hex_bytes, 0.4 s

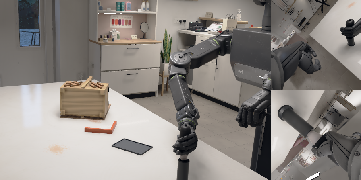R 156 486 1066, -72 19 -67, 69 16 -70, 0, tips 14 37 102, 17 49 105, 5 28 97, -11 39 103, -24 40 92. L 339 350 933, 0 100 0, 95 0 31, 4, tips 14 -28 90, 15 -51 92, 5 -37 62, -8 -34 56, -18 -33 50. Base. Camera 622, 1 26 97, 100 -4 0

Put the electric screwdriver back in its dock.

800800800800800800E7A7F776080E80088B8057F58E38388008897FF806898802800800800800800800F4D800800800800800800800800800800800800800800800800800800
